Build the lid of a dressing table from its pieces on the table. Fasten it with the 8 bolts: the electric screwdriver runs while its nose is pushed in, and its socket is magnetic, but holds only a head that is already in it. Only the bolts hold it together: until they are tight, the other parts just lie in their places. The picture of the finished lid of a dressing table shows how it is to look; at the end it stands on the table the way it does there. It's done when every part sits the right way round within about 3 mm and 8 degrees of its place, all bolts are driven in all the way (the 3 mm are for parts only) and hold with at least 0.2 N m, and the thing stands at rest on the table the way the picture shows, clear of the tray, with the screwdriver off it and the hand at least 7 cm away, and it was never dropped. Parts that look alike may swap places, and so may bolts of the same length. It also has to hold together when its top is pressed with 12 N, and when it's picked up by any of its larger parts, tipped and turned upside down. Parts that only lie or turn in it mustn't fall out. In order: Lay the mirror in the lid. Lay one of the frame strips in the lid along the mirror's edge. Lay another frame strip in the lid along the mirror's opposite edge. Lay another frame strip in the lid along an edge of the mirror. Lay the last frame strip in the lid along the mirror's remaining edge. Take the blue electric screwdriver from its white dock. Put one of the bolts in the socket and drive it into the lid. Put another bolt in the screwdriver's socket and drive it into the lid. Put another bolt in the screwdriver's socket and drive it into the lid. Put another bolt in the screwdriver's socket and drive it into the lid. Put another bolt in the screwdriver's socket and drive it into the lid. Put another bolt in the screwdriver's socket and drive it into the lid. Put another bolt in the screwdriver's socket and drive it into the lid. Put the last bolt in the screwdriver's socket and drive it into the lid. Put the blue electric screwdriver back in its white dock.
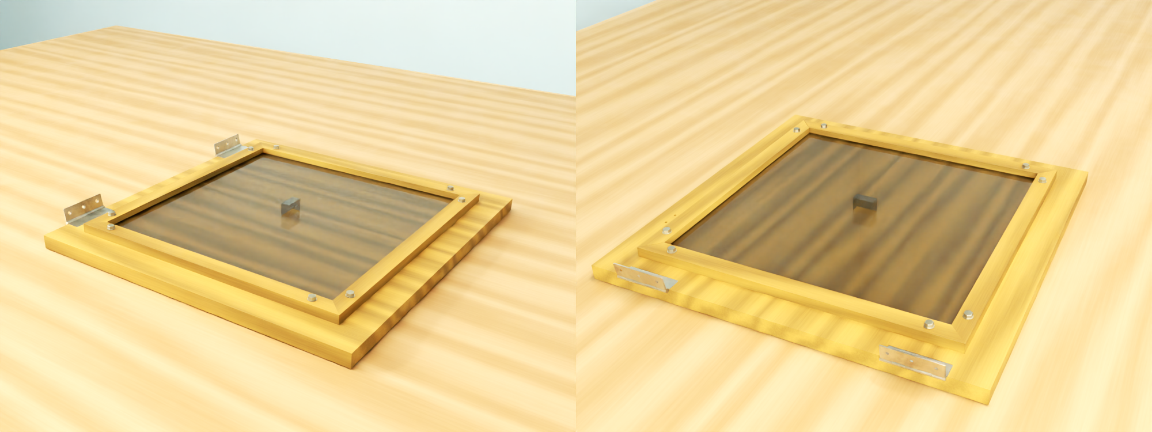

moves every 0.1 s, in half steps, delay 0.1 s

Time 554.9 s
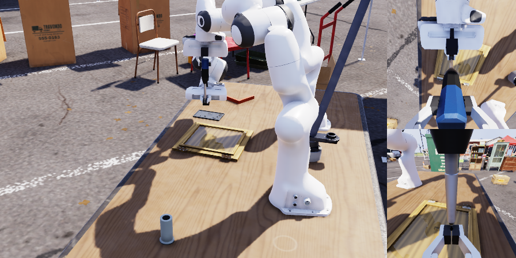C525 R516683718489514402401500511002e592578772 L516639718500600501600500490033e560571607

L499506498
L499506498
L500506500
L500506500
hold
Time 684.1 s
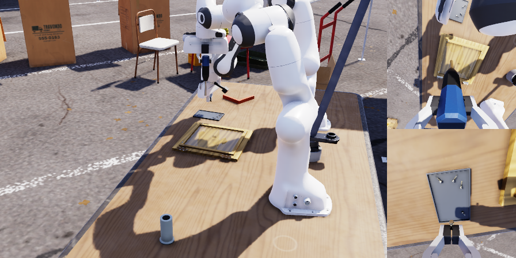C525 R523702772500600497442497419002e602569757 L516635718500600501600500490032e561571606

R499472448456554478500
R493470429444542476500
R488470422435534476500
R487468420433532477500
R490468422431532477500
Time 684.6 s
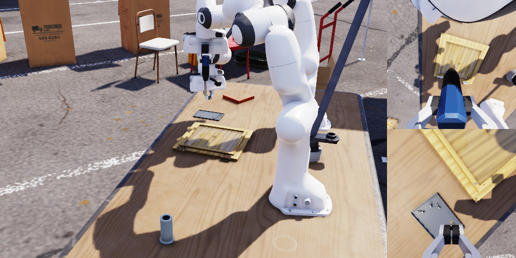C525 R522695757510587452412485456002e601570760 L516635718500600501600500490032e561571606

R491466423430532478500
R491466423430532478500
R488464422431534477500
R486464423434532479500
R488468427437530481500
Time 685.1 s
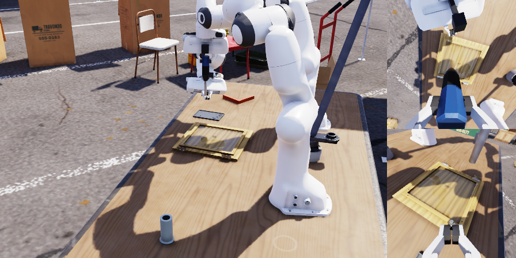C525 R519686736502544410401490493002e595574766 L516635718500600501600500490032e561571606

R488476433451524487500
R490490437468516492500
R494500446483508496500
R497504458
R499504477
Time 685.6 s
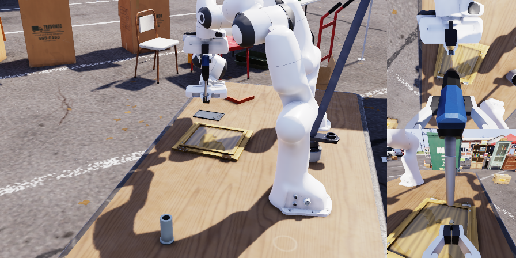C525 R516682720490514401401500510002e591578766 L516635718500600501600500490032e561571606

R500502489
hold
hold
hold
hold
R500498500500502500500
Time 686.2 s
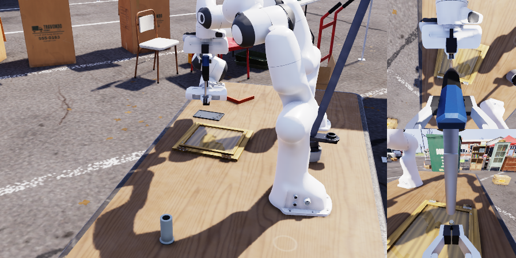C525 R516683718490514402401500510002e591578766 L516635718500600501600500490032e561571606

hold
R500500500
hold
hold
hold
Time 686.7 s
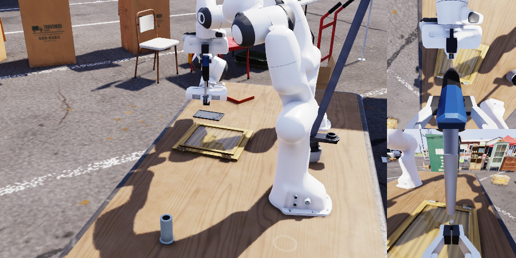C525 R516683718489514402401500511002e591577766 L516635718500600501600500490032e561571606

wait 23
L500500500
L500508500
L500514500
L500516500
R500498500 L501510502
L500508500
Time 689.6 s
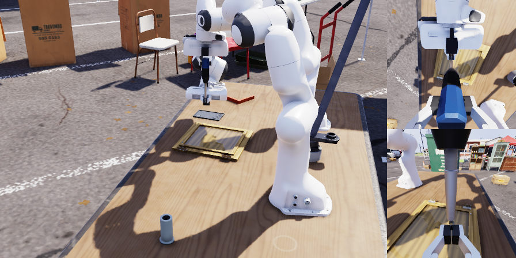C525 R516683718489514402401500511002e591577766 L516638718500600501600500490032e560571606

hold
L500504500
L501504502
L500506500
L499508498
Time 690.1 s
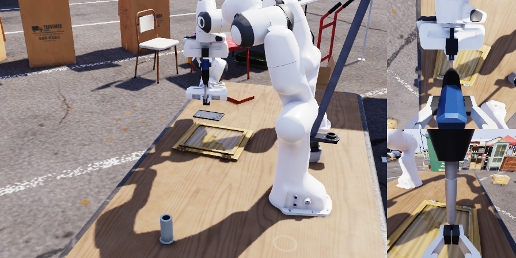C525 R516683718489514402401500511002e591577766 L517640718500600501600500490032e560571607

hold
hold
R500496500498500501500
hold
hold
hold
hold
hold
hold
R500498500
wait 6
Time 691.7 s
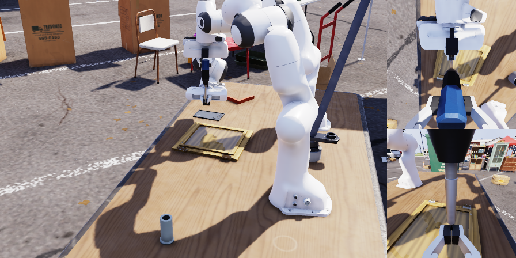C525 R516683718489513402401500511002e591578766 L516640718500600501600500490032e560571607

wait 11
L498506501
L499514503
L499518503
hold
L500506500
L500498500
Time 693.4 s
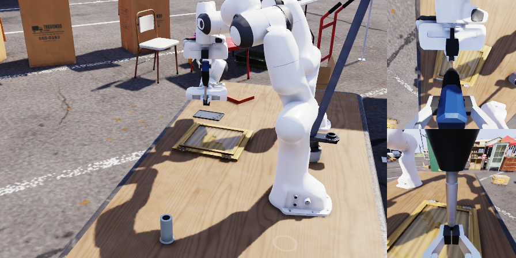C525 R516683718489514402401500511002e591578766 L516641718500600501600500490032e560572607

L500494500
hold
hold
hold
hold
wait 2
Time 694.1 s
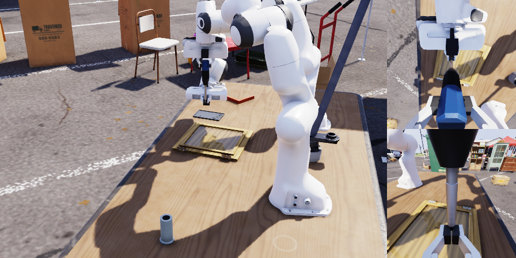C525 R516683718489513402401500511002e591578766 L516640718500600501600500490032e560571607

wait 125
R500500500500500500515
R500500500500500500511
hold
hold
R500500500
hold
R501500502
R500498511
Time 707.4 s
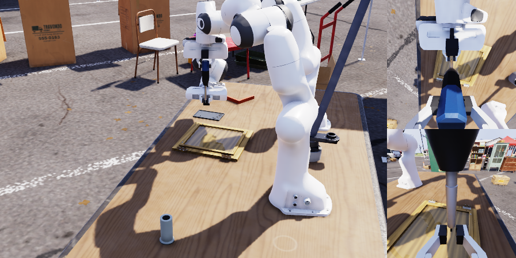C525 R516683718489513402401500511013e591578766 L516641718500600501600500490032e560571607

R501496523 L500494500
R503498542508496503500 L500486500
R506504559518490507500 L502478499
R505512566535480511500 L506476489
R503522566548470516500 L511484476
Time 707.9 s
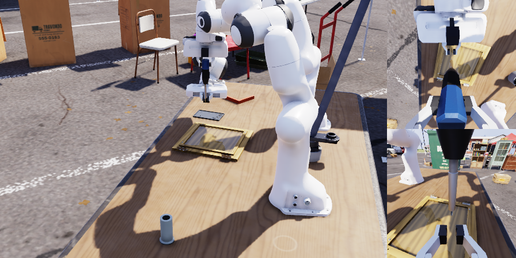C525 R517683728493522403400495506013e593576767 L517638718500600501599500490032e561571606

R503526566558466518500 L517504458
R504532575562464521500 L522526440
R506528574563464520500 L527538423
R506526574563464520500 L532542414
R505522572563464520500 L537542410
